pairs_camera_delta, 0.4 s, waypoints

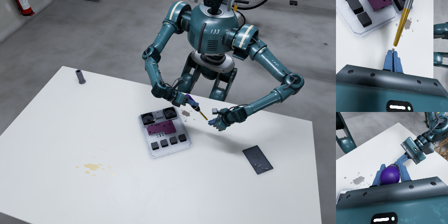R 134 -45 1197, 85 28 46, 37 31 -88, 32. L 233 58 1265, -46 22 86, 45 -78 44, 2. Base. Camera 1136, 0 -62 -78

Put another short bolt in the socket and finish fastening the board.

R: position x=+4 y=+2 z=+5 rotation rx=-1.0 ry=+0.7 rz=+0.1 grip=-32 | L: position x=+0 y=-4 z=-2 rotation rx=-0.4 ry=-0.1 rz=+0.0 grip=-2 | base forward=-1 left=-1 turn_left=+0.0
